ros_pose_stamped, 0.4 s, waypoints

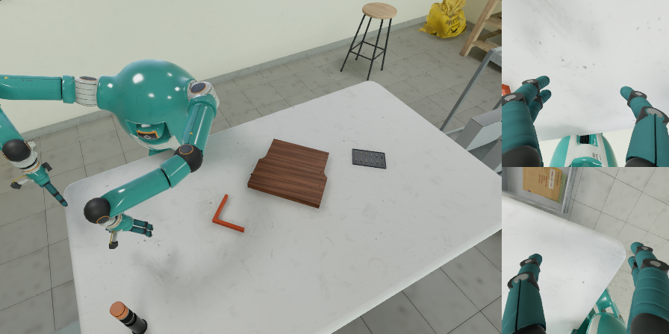R 441 -301 123, 0 0 -100, -57 -82 0, 126, tips 0 -75 146, 12 74 147, -12 74 147. L 573 47 114, -25 2 -97, 4 -100 -4, 105, tips 0 62 146, 12 -60 147, -12 -60 147. Base. Camera 1044 510 1065, -64 -6 -77, -8 100 -1
right_pose: {position: {x: 0.4411, y: -0.3013, z: 0.1233}, orientation: {x: -0.954, y: 0.300, z: 0.001, w: 0.000}}
right_gripper: {position: 0.1261}
right_thumb: {thumb_x: 0.0000, thumb_y: -0.0752, thumb_z: 0.1456}
right_index: {index_x: 0.0115, index_y: 0.0741, index_z: 0.1469}
right_middle: {middle_x: -0.0115, middle_y: 0.0741, middle_z: 0.1468}
left_pose: {position: {x: 0.5725, y: 0.0468, z: 0.1138}, orientation: {x: -0.992, y: -0.022, z: 0.124, w: 0.015}}
left_gripper: {position: 0.1053}
left_thumb: {thumb_x: 0.0000, thumb_y: 0.0622, thumb_z: 0.1459}
left_index: {index_x: 0.0115, index_y: -0.0601, index_z: 0.1467}
left_middle: {middle_x: -0.0115, middle_y: -0.0604, middle_z: 0.1469}
base: {forward: 0.0000, left: 0.0000, turn_left: 0.000}

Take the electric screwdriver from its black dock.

right_pose: {position: {x: 0.4411, y: -0.3011, z: 0.1234}, orientation: {x: -0.954, y: 0.300, z: 0.001, w: 0.000}}
right_thumb: {thumb_x: 0.0000, thumb_y: -0.0751, thumb_z: 0.1456}
right_index: {index_x: 0.0115, index_y: 0.0739, index_z: 0.1471}
right_middle: {middle_x: -0.0115, middle_y: 0.0740, middle_z: 0.1469}
left_pose: {position: {x: 0.6080, y: 0.0686, z: 0.1311}, orientation: {x: -0.967, y: -0.247, z: -0.002, w: -0.064}}
left_gripper: {position: 0.0833}
left_thumb: {thumb_x: 0.0000, thumb_y: 0.0519, thumb_z: 0.1461}
left_index: {index_x: 0.0115, index_y: -0.0464, index_z: 0.1468}
left_middle: {middle_x: -0.0115, middle_y: -0.0493, middle_z: 0.1469}
base: {forward: -0.0001, left: 0.0001, turn_left: 0.000}
